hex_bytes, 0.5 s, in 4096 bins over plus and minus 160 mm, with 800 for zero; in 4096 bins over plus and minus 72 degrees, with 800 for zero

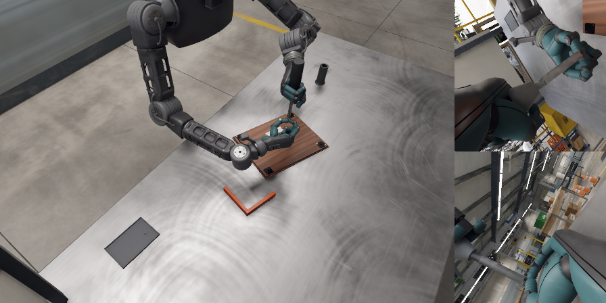R 222 778 808, 42 -25 87, 90 -2 -44, 0, tips 17 39 106, 19 51 108, 7 45 63, -10 44 56. L 248 654 752, 59 21 -78, 80 -32 52, 0, tips 36 -65 102, 19 -35 72, 6 -34 71, -9 -30 68. Base. Camera 962, 0 76 65, 100 0 0

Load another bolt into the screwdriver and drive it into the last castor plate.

800800800800800800FF980080080080080080080080080080080080081D7BF80B8717DF812FFF800800800800800800800800800800800800800800800
